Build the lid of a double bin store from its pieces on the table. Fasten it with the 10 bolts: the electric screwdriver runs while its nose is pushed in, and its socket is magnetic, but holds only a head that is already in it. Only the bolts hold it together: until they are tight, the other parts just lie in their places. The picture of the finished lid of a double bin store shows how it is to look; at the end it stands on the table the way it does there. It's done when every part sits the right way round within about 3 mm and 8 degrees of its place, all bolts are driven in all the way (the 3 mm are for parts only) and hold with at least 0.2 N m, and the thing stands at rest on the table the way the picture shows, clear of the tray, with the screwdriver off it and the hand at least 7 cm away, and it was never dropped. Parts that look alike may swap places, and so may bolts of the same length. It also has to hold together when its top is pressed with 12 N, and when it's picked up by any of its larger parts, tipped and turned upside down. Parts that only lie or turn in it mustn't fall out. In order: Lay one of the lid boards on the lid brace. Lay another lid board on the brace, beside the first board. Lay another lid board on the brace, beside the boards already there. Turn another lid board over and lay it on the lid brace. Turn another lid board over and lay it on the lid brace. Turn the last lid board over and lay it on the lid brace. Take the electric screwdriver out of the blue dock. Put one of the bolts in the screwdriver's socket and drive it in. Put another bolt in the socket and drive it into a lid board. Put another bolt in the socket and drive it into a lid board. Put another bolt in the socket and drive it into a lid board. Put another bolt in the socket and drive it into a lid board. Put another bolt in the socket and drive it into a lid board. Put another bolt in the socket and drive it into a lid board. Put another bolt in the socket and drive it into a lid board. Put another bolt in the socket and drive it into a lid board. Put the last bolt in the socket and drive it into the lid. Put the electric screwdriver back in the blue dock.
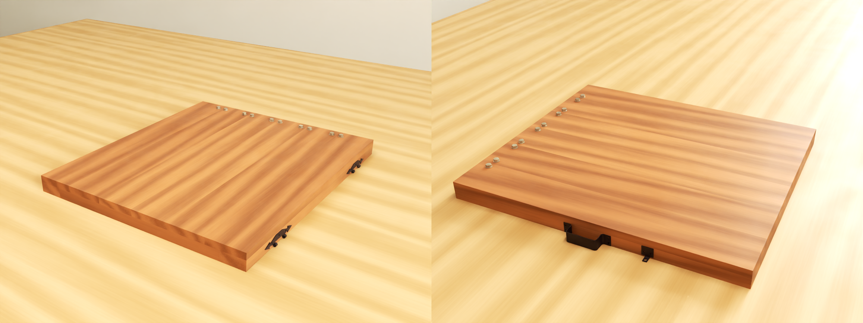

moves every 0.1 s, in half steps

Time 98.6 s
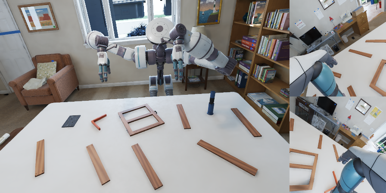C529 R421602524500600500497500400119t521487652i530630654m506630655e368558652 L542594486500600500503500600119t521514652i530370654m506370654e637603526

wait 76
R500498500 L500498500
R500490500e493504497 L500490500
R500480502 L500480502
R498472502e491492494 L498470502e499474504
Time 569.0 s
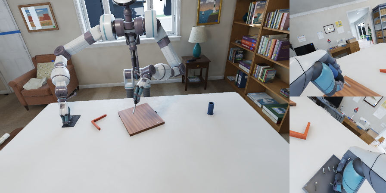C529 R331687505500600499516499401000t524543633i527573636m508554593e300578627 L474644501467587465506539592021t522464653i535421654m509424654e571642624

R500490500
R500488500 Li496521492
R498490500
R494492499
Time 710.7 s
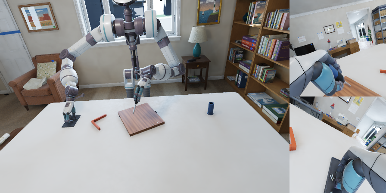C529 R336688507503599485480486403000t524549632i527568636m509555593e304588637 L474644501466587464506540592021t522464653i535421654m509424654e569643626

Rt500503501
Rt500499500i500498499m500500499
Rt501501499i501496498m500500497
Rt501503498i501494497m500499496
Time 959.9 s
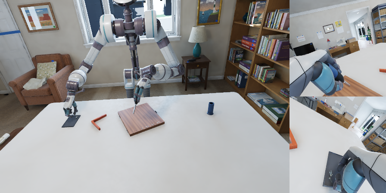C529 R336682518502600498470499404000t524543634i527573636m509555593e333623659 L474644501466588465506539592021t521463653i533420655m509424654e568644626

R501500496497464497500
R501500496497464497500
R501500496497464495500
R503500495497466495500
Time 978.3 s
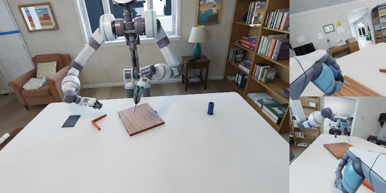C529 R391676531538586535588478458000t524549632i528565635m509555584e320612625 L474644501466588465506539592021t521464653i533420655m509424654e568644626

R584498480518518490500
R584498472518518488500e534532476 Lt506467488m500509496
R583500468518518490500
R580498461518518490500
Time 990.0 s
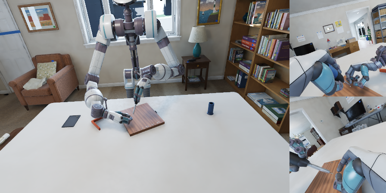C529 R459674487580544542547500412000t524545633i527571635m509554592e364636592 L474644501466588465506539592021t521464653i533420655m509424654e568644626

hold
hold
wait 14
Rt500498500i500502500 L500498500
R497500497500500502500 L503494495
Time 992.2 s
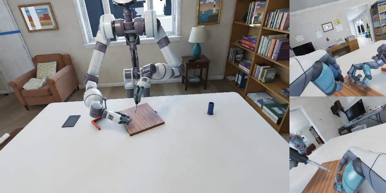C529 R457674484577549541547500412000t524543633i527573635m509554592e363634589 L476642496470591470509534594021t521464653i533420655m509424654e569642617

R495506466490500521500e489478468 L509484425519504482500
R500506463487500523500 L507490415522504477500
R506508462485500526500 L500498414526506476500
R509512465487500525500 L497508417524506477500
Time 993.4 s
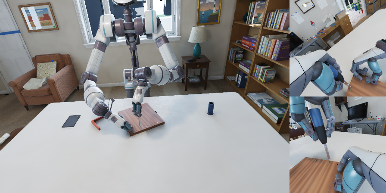C529 R459682470556577530547500412000t524543633i527573635m509554592e365628576 L478648465499600501521499598021t521463653i533420655m509424654e557630571

hold
hold
hold
Lt506467488
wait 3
Lm500509497
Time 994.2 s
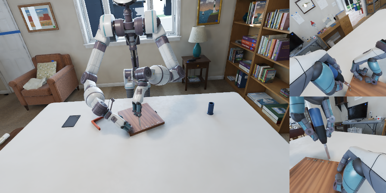C529 R459682470557577530547500412000t524543633i527573635m509554592e365628576 L478648465499600501521499598021t521463653i533420655m509424654e557630571

hold
hold
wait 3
Lm500509496
hold
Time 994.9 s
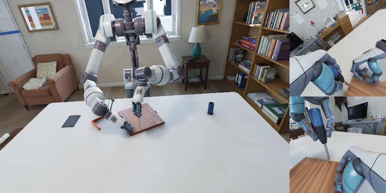C529 R459682470557577530547500412000t524543633i527573635m509554592e365628576 L478648465499600501521499598021t521463653i533420655m509424654e557630571

hold
hold
hold
hold
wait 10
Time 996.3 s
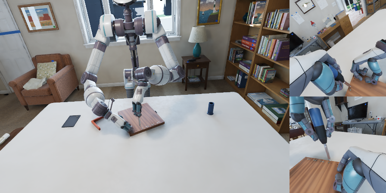C529 R459682470557577530547500412000t524543633i527573635m509554592e365628576 L478648465499600501521499598021t521464653i534420655m510424654e557630571

hold
hold
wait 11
L500502500
L500506498t506467488
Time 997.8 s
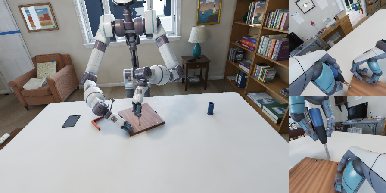C529 R459682470557577530547500412000t524543633i527573635m509554592e365628576 L478648465499600501521499598021t521464653i534420655m510424654e557630571

L502508498
L502508498
L500510500
L500510502
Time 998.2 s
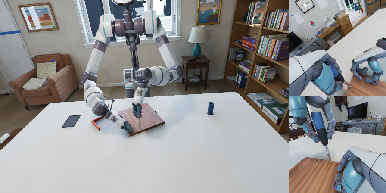C529 R459682470556577530547500412000t524543633i527573635m509554592e365628576 L478650464499600501521499598021t522464653i534420655m510424654e557630572

L500510502
L500510500
L500510500
L500510500e504498501
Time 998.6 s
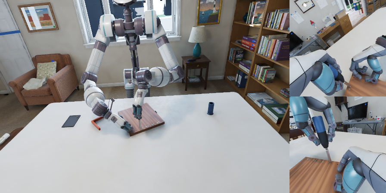C529 R459682470556577530547500412000t524543633i527573635m509554592e365628576 L478653465499600501521499598021t522464653i534420655m510424654e557631573

L500510500
L500508500
L500508502
R500500500 L500498500
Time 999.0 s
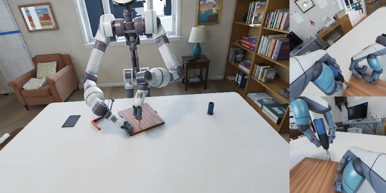C529 R459682470557577530547500412000t524543633i527573635m509554592e365628576 L478654465499600501521500598021t522464653i534420655m510424654e557631573

hold
hold
hold
hold
hold
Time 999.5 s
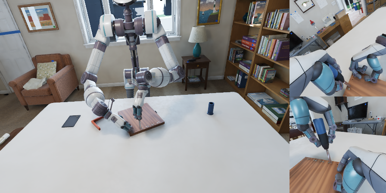C529 R459682470557577530547500412000t524543633i527573635m509554592e365628576 L478654464499600501521499598021t522464653i534420655m510424654e557631573

hold
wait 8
L500500502
L500504502
L500510500
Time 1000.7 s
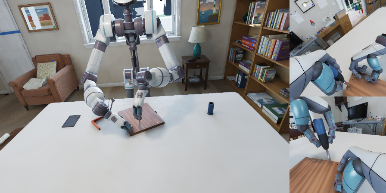C529 R459682470557577530547500412000t524543633i527573635m509554592e365628576 L478654465499600501521500598021t522464653i534420655m510424654e557631573

L500514500
L500514500
L500512500
hold
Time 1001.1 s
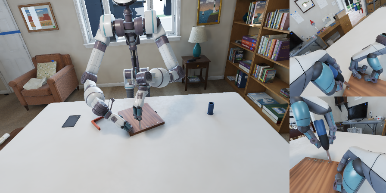C529 R459682470557577530547500412000t524543633i527573635m509554592e365628576 L478655465499600501521500598021t522464653i534420655m510424654e557631574

hold
hold
hold
L500510500
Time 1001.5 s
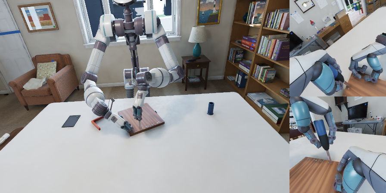C529 R459682470557577530547500412000t524543633i527573635m509554592e365628576 L478655465499600501521500598021t522464653i534420655m510424654e557631574

hold
hold
L502510498
hold
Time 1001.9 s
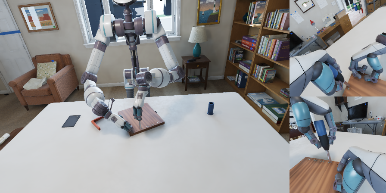C529 R459682470557577530547500412000t524543633i527573635m509554592e365628576 L478655464499600501521500598021t522463653i534420655m510424654e557631574

L500510500
hold
L500512500
hold
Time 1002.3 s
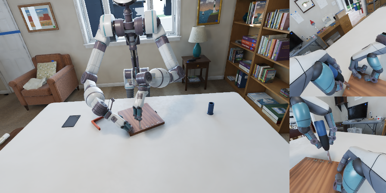C529 R459682470557577530547500412000t524543633i527573635m509554592e365628576 L478656464498600501521500598021t522463653i534420655m510424654e557631574

hold
hold
hold
hold
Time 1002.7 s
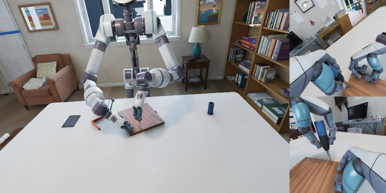C529 R459682470557577530547500412000t524543633i527573635m509554592e365628576 L478656464498600501521500598021t522463653i534420655m510424654e557631574

hold
L500512500
hold
hold
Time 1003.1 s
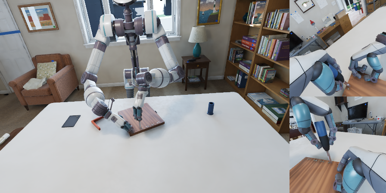C529 R459682470557577530547500412000t524543633i527573635m509554592e365628576 L478656464498600501521500598021t522463653i534420655m510424654e557631574

hold
hold
hold
hold
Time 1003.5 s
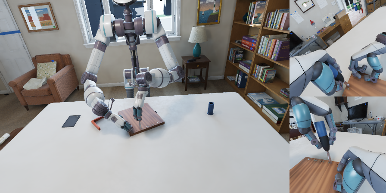C529 R459682470557577530547500412000t524543633i527573635m509554592e365628576 L478656464499600501521500598021t522463653i534420655m510424654e557631574

L500512500
hold
hold
hold
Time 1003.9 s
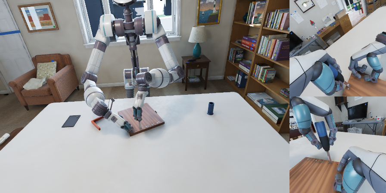C529 R459682470557577530547500412000t524543633i527573635m509554592e365628576 L477656464499600501521500598021t522463653i534420655m510424654e557631574

hold
L500512500
hold
Lt505467488
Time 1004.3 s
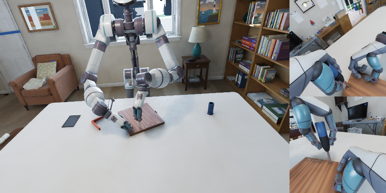C529 R459682470557577530547500412000t524543633i527573635m509554592e365628576 L477656464499600501521500598021t522463653i534420655m510424654e557631574

hold
L502512502
hold
hold
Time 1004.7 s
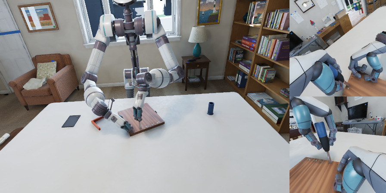C529 R459682470557577530547500412000t524543633i527573635m509554592e365628576 L478656465498600500521500598021t522463653i534420655m510424654e557631574

hold
hold
L500510500
Lt494467488m500502500
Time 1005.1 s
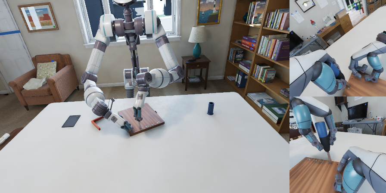C529 R459682470556577530547500412000t524543633i527573635m509554592e365628576 L478657464498600500520500598019t533463653i532418655m509429652e557632574

Lt490468488m500499501
Lm500503499
Lm500506497
Lm500509496
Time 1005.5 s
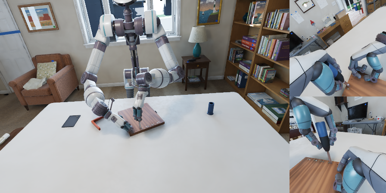C529 R459682470557577530547500412000t524543633i527573635m509554592e365628576 L477656464498600500521500598021t520462653i534419655m509423654e557632574

hold
Lt504469489
Lm500509497
hold
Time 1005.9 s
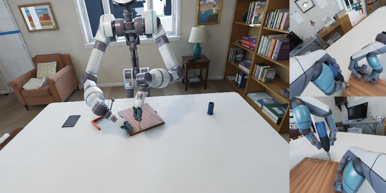C529 R459682470557577530547500412000t524543633i527573635m509554592e365628576 L477656464498600500521500598021t520462653i534419654m510423654e557632574

hold
Lt505468488
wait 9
Lt506468488
hold
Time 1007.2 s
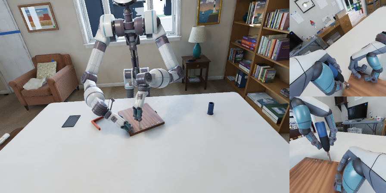C529 R459682470557577530547500412000t524543633i527573635m509554592e365628576 L477656464498600500521500598021t521463653i534419654m510423654e557632574

hold
hold
hold
hold
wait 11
